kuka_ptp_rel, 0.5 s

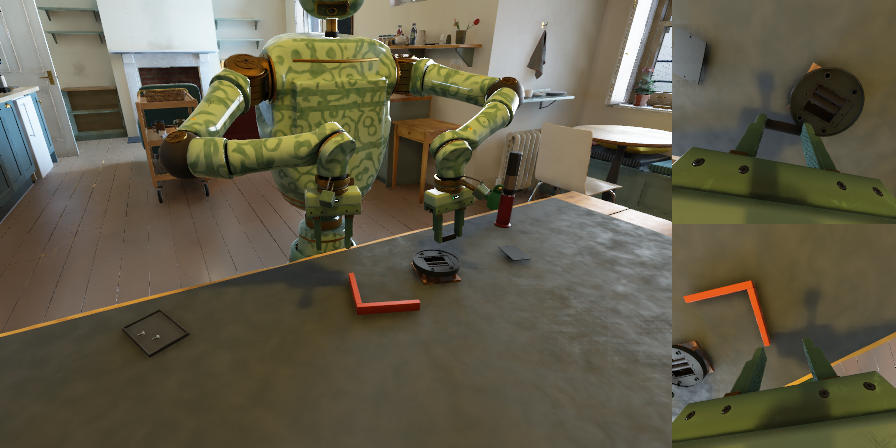R joints 67 43 -72 114 108 -117 -53, 427 -180 878, 0 0 -100, -35 -94 0, 52. L joints 91 28 -107 102 103 -91 -81, 455 124 840, 3 9 -100, -8 -99 -9, 49. Torso joints 310. Base. Camera 1074 -507 1252, -81 42 -41, 46 89 -1

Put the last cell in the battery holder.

L: PTP_REL {A1 -2.81, A2 -9.60, A3 1.30, A4 -10.27, A5 0.14, A6 -1.62, A7 -12.70}
L: GRIP(42.7)
